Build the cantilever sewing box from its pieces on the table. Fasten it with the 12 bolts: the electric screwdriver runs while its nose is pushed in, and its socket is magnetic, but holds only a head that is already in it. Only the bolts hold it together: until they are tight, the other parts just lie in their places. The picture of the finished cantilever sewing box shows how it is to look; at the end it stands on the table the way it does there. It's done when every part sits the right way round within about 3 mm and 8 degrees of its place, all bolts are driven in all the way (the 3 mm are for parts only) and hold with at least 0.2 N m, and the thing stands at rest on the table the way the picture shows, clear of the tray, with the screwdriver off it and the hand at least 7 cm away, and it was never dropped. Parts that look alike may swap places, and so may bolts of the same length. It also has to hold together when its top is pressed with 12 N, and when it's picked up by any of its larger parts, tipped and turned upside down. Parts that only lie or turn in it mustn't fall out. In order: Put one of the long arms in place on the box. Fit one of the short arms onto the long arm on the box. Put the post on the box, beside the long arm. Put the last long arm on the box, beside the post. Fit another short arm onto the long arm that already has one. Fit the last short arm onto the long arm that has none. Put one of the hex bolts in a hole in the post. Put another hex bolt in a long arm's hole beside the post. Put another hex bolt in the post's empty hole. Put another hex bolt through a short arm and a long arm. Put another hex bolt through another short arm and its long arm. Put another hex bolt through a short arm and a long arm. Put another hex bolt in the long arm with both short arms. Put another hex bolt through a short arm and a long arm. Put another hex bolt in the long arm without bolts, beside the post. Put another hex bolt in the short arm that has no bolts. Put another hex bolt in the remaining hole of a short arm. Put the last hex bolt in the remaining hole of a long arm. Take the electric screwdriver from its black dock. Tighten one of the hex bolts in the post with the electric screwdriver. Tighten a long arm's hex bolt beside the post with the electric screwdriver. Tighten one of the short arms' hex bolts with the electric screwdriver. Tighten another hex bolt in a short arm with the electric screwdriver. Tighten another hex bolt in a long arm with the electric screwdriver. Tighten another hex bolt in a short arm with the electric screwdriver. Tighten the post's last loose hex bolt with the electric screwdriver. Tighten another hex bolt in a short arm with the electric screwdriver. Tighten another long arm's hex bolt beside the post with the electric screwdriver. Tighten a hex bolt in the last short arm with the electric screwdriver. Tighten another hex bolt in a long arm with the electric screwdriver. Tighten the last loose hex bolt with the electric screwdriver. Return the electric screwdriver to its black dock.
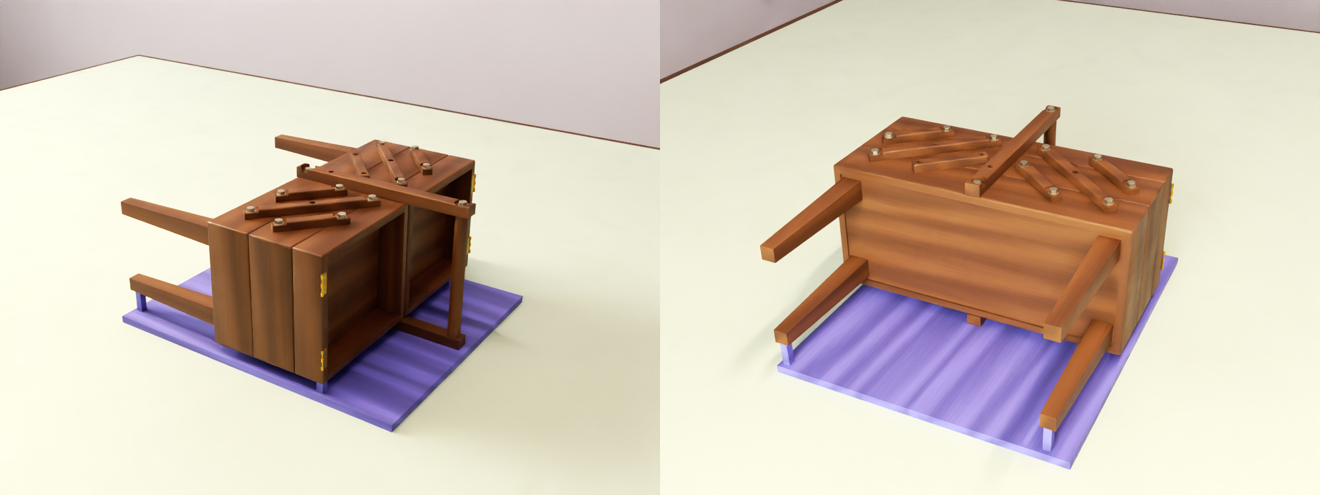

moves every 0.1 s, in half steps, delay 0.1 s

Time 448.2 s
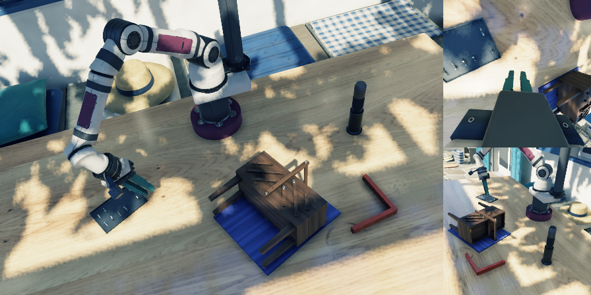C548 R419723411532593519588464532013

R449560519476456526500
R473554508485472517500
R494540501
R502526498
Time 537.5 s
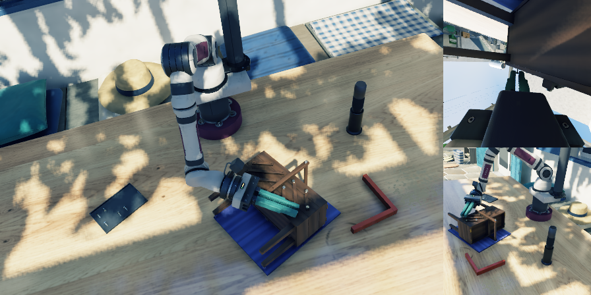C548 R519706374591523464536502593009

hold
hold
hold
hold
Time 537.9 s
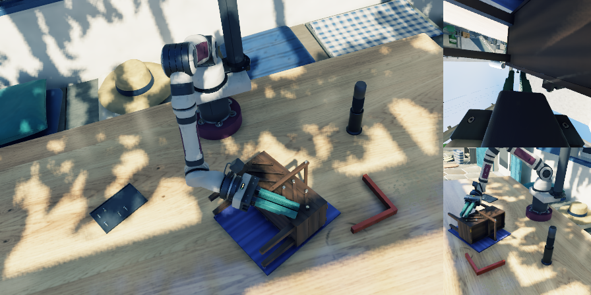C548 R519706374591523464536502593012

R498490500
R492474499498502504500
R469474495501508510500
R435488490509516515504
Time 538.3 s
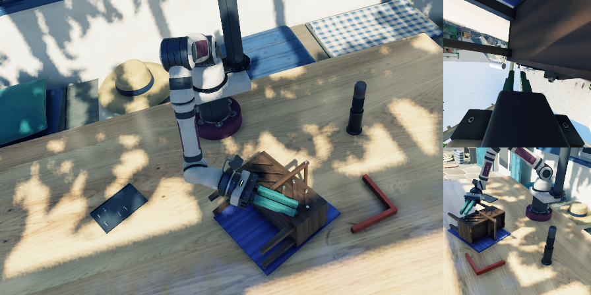C548 R518703374590525463538503593012

R410502486516522519500
R400512487518526522500
R397518491520528524500
R397520493520528524497
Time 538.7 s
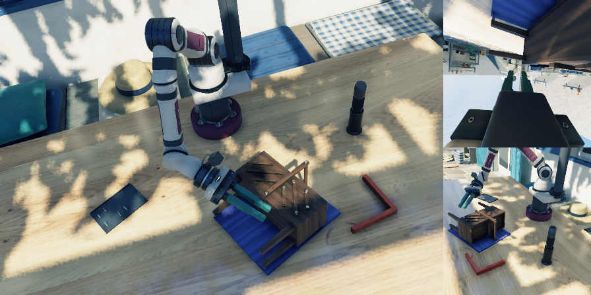C548 R499703372578541453552499585016

R397522497520526524500
R396522501518526524500
R396522503516526525500
R396522505516524527500
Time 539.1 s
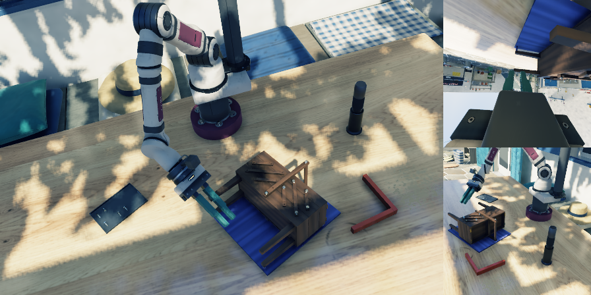C548 R477708372560559446568499574013

R394520509517520529500
R395520513517516531500
R395522519515512533500
R396524523515508535500
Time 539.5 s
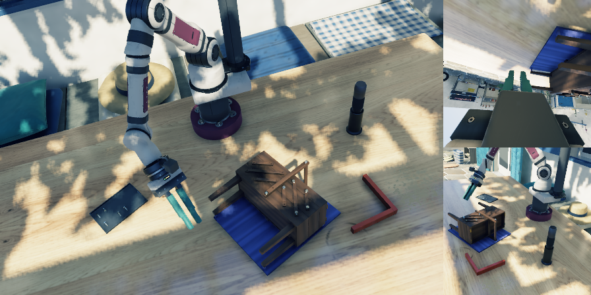C548 R452713375537577448576507564013

R400522525515500535500
R400522527515492537500
R400522531516488539500
R401522535517484537500
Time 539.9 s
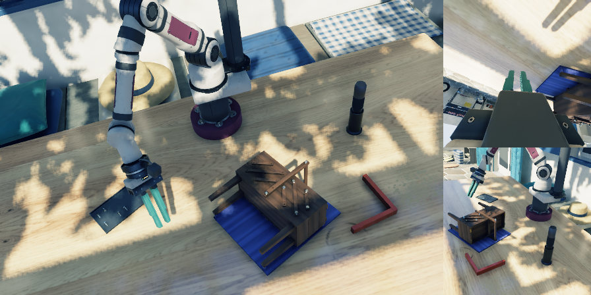C548 R431717381518589458570519569013

R401524539523482532500
R403526543525484528500
R404526545526490524500
R406526549530498517500
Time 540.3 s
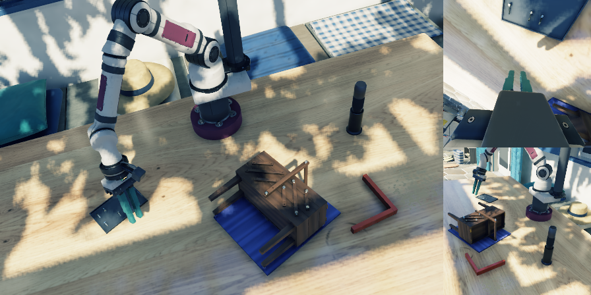C548 R413722388505596472559520578013

R408526552531508513500
R411528556531518509500
R417532556531526507500
R426536553527528506500
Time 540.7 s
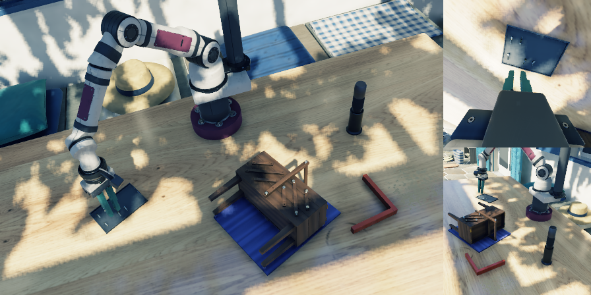C548 R394727399497600493564507577013

R445538541520524504500
R472538521
R488534505
R496526500502500502500
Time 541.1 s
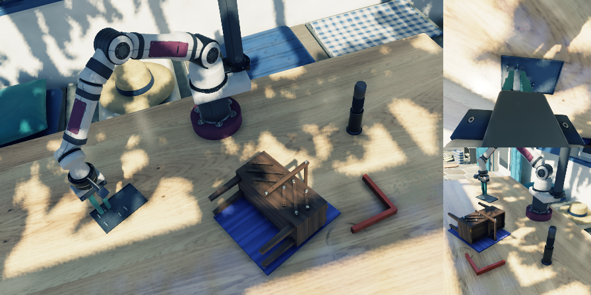C548 R384735406495600505573500568013

R498516500
R500506500
hold
hold
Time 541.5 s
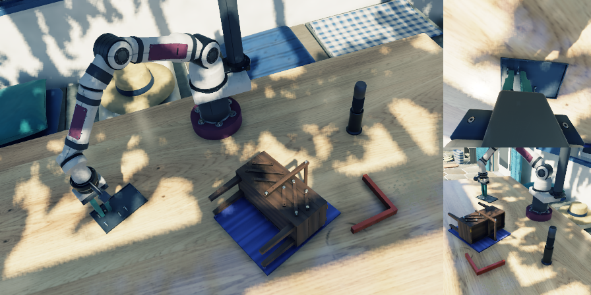C548 R384738406495600506573500568013

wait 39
R500502500
hold
hold
hold
hold
hold
hold
R502500500500500500487
hold
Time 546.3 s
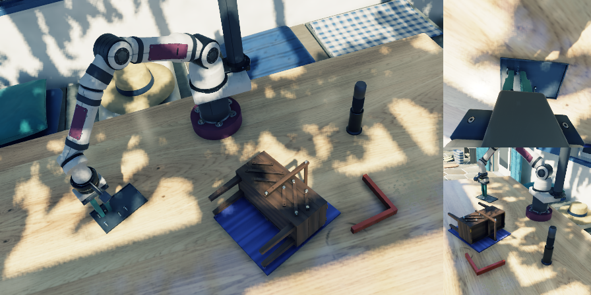C548 R384738406495600506573500568013

R500500500
hold
hold
hold
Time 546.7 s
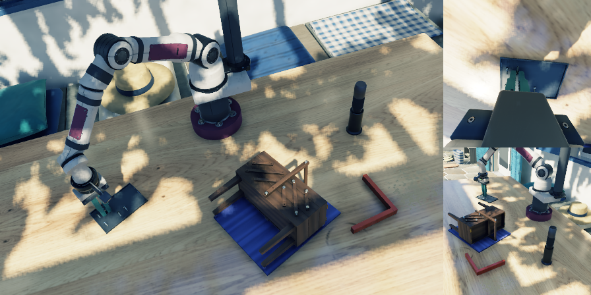C548 R384738406495600506573500568006

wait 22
R504486498498500500500
R508470495496498500500
R526460482490488499500
R555460463482476498500
R576464453476472496500
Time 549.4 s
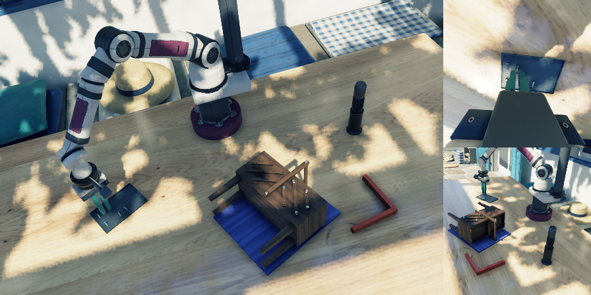C548 R387733404494600501571503571006

R586468450471476495500
R590470452469486491500
R592470454469498485500
R595470457470510479500
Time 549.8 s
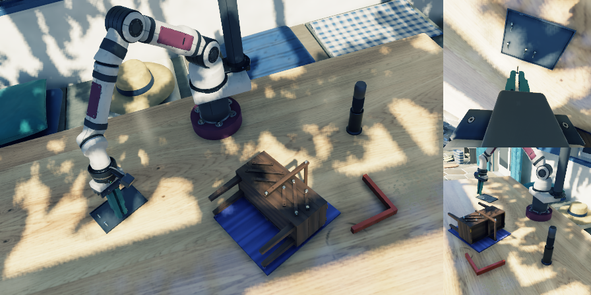C548 R407725393499598478559518579006

R597472463473518472500
R597474467477524466500
R598474469479524462500
R600474471480518460500
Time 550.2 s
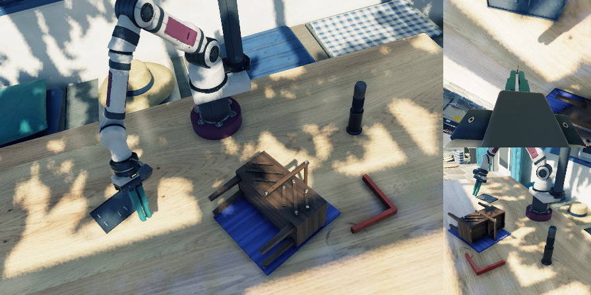C548 R427719385513591460573518566006

R600474473482512459500
R600476477482504461500
R601474481483496465500
R605474485483488467500
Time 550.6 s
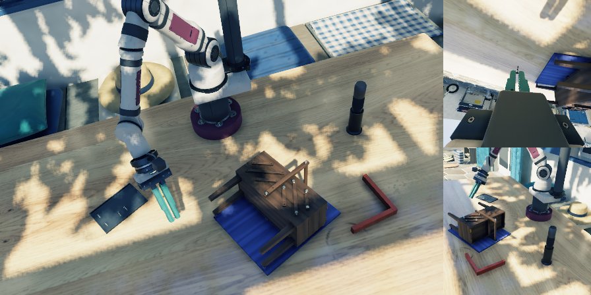C548 R446715381531581449581506559006

R607474488481482468500
R608474492479476470500
R606474495479474472500
R606476497480472474500
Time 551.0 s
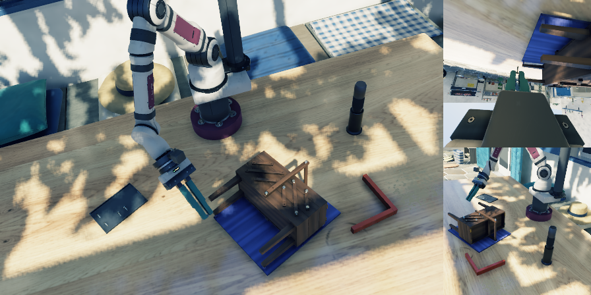C548 R468709378552565445574498567006

R606478501480470474500
R607478507478468474500
R605476511478468474500
R600480513478470474500
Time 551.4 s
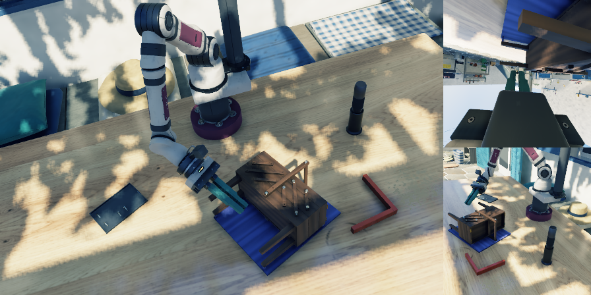C548 R491704378573546450558497582006

R594484514480472476500
R571494512486480479500
R545506508493488485500
R522514504497494490500
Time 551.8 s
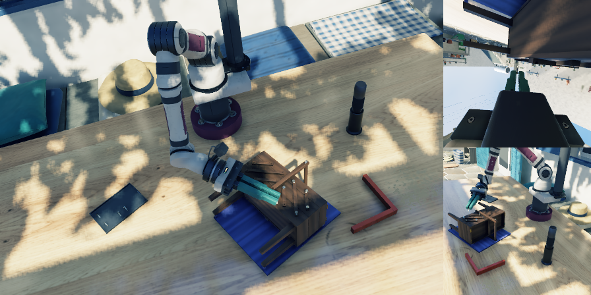C548 R510701381588527460541501591006

R508514501
R500510500
hold
hold
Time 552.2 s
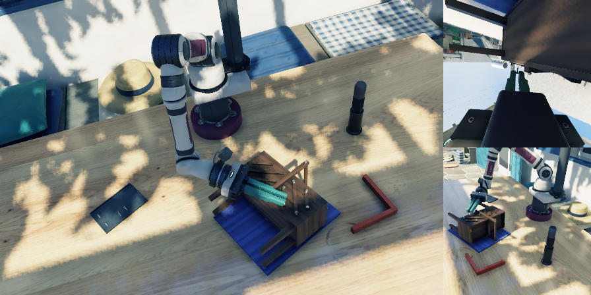C548 R513704381590522462539500592006

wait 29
R500502502
R500504504
R500504504
R500506502
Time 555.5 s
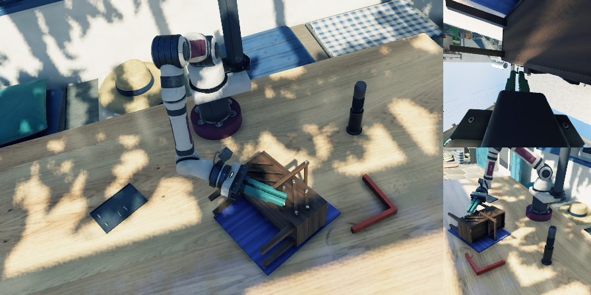C548 R513704382590522462539500592006

hold
hold
hold
hold
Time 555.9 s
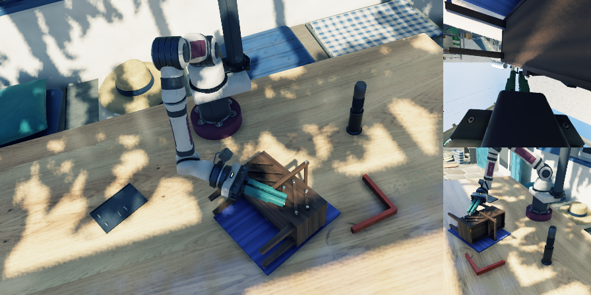C548 R513705382590522462539500592006

hold
hold
hold
hold
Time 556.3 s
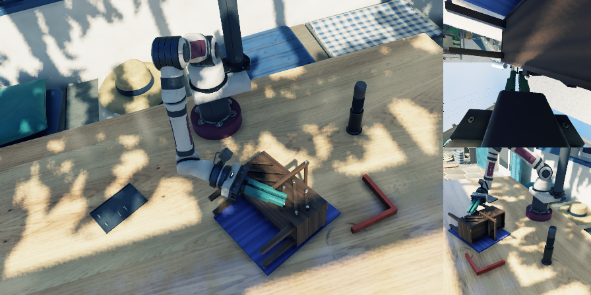C548 R513705382590523462539500592006

hold
hold
hold
hold
hold
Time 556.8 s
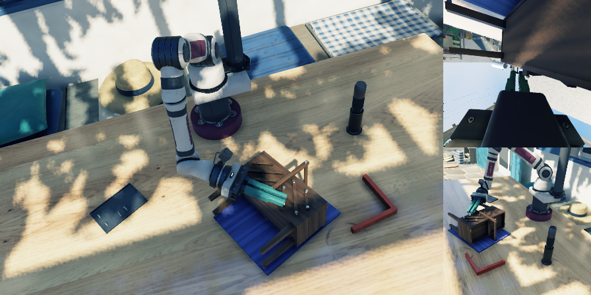C548 R513705382590523462539500592006

hold
hold
hold
hold
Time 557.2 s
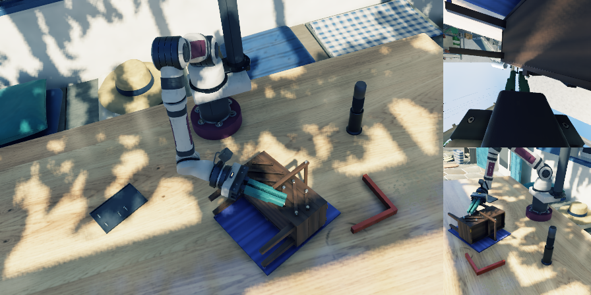C548 R513705382590523462539500592006

hold
hold
hold
hold
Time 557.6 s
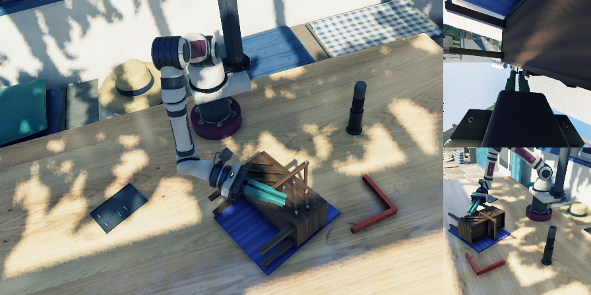C548 R513705382590523462539500592006

hold
hold
hold
hold
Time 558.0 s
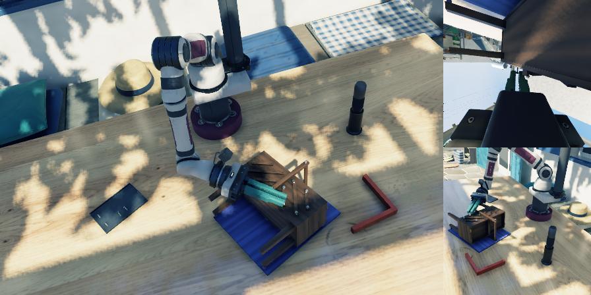C548 R513705382590523462539500592006

hold
hold
hold
hold
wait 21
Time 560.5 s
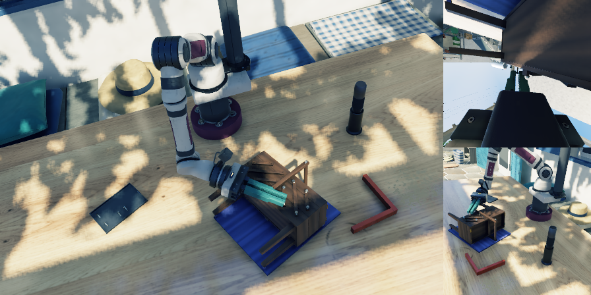C548 R513705382590523462539500592006

hold
hold
hold
hold
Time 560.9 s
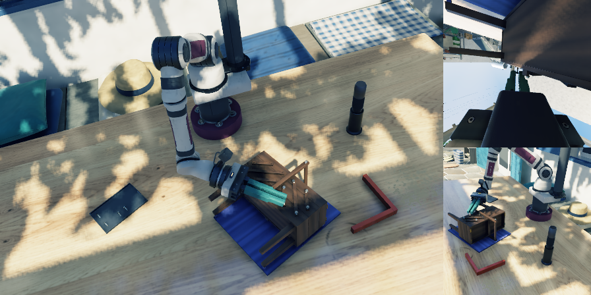C548 R513705382590523462539500592006

hold
hold
hold
hold
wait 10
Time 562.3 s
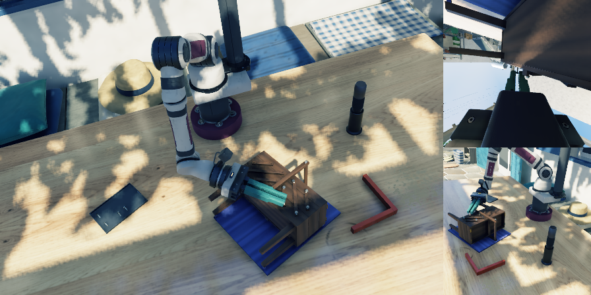C548 R513705382590523462539500592006

hold
hold
hold
hold
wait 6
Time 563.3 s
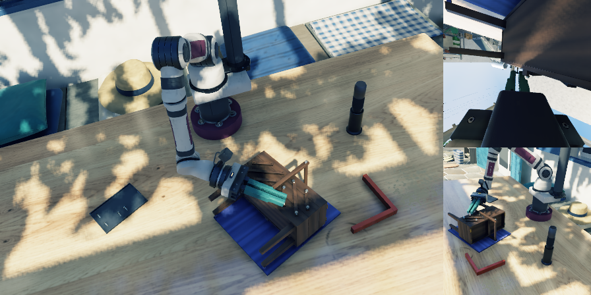C548 R513705382590523462539500592006

hold
hold
hold
hold
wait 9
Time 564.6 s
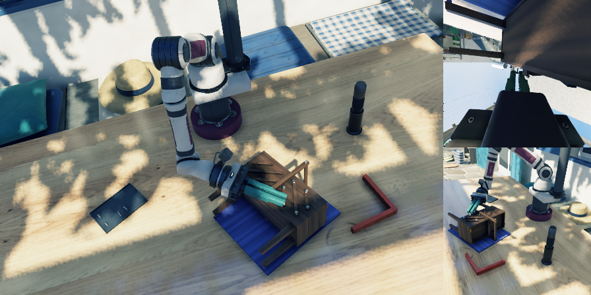C548 R513705382590523462539500592006

hold
hold
hold
hold
hold
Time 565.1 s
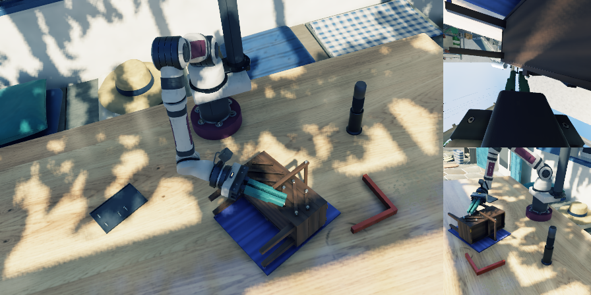C548 R513705382590523462539500592006

hold
hold
hold
hold
R500502500
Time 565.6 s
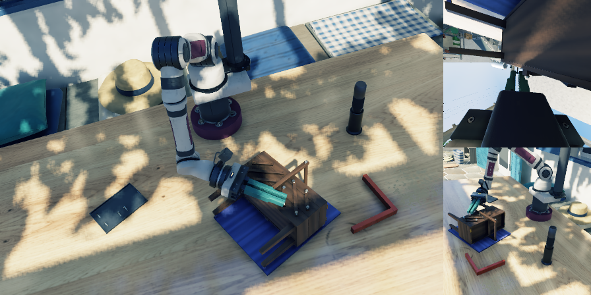C548 R513705382590523462539500592006

R500506500
R500506500
R500504500500500500514
R500502500500500500506
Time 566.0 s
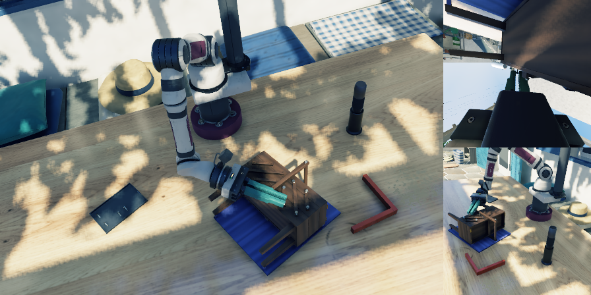C548 R513706382590522462539500592006

hold
hold
hold
hold
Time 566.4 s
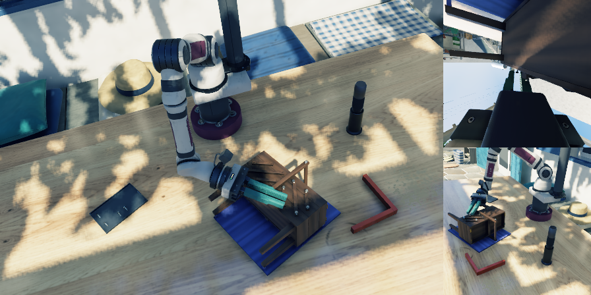C548 R513706382590522462539500592012

R498496500498500502500
R494482501494500505500
R482472500489500511504
R451484494476500528500
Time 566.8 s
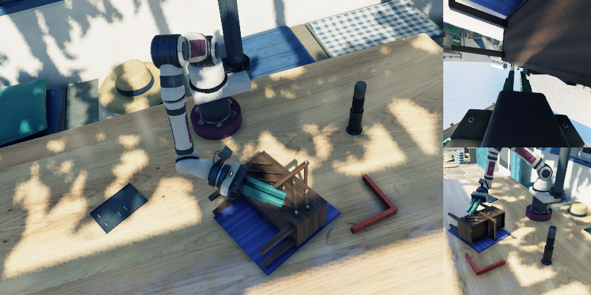C548 R512704382589524461539504592012

R423500489466500545500
R407512488463498554497
R399516489463496558500
R397518489465494559500
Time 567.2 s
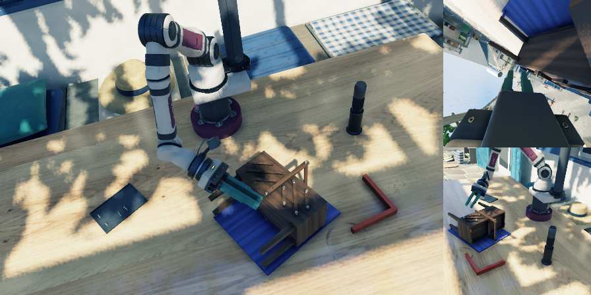C548 R495703380579541454531538587013

R397518491467492561500
R399518493471488561500
R399520497475484560500
R398520499477482560500
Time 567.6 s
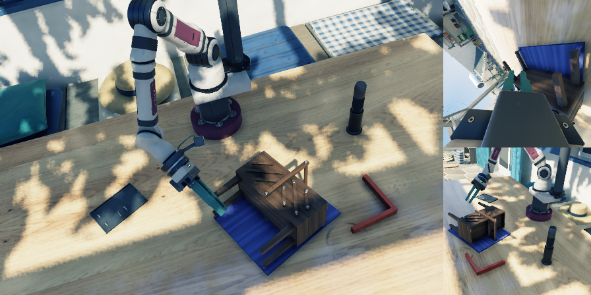C548 R474707378561559447502565576013

R396520501481478562500
R394520505485472562500
R394520509487468561500
R395520515489464561500
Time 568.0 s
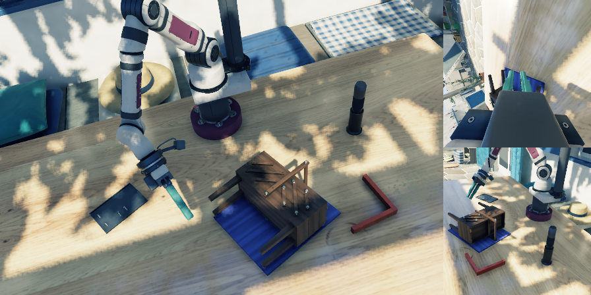C548 R452711379542574447460567562013

R397522517493460561500
R399524519497454560500
R399524521499446560500
R400524523503442560500
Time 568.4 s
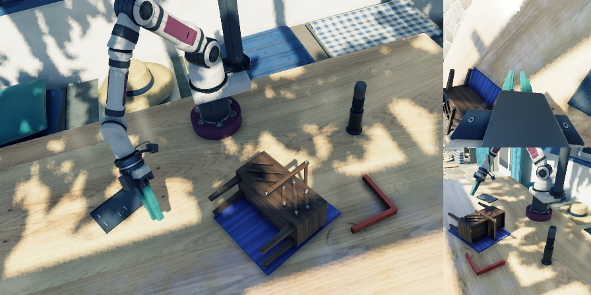C548 R431716383523585453419543539013

R400526527507438558500
R402524531511436551500
R403524535514436547500
R405526541518436543500
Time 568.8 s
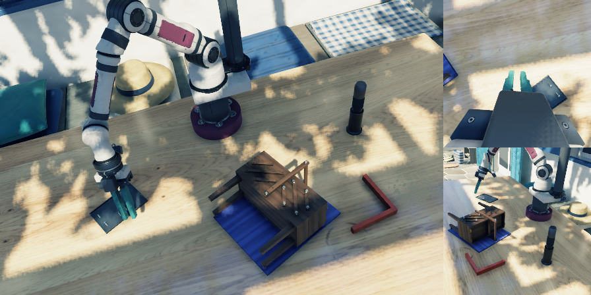C548 R410721390508593464400507496013

R408528544521438538500
R408528546525444532500
R410530548527448528500
R422536545524456522500
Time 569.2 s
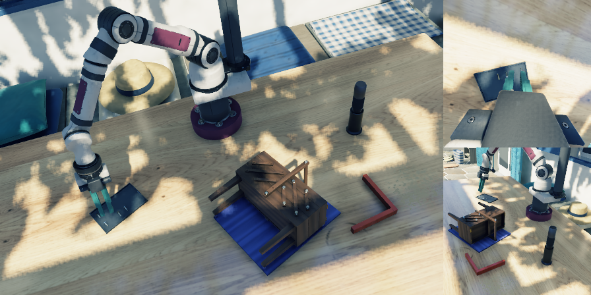C548 R390727400497598480412488454013

R437540536521466514500
R464540521513480509500
R487536507507492505500
R496526502
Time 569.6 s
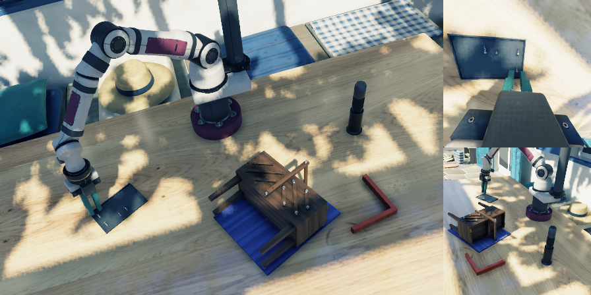C548 R379735406492599490426487434013

R498518500
hold
hold
hold
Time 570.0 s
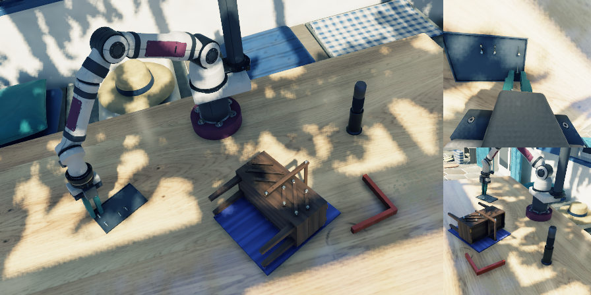C548 R379738406491599491426487434013

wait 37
R498502500
hold
hold
hold
hold
hold
R500500502500498500487
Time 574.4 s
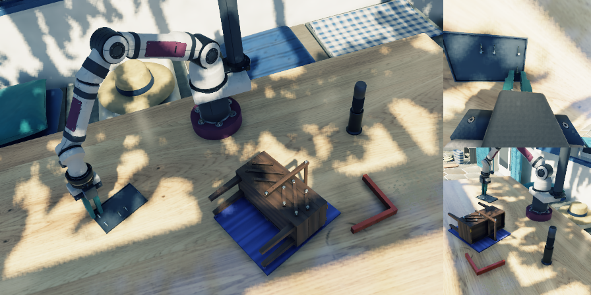C548 R379738406491599491426487434013

hold
R500500500500500500500
hold
hold
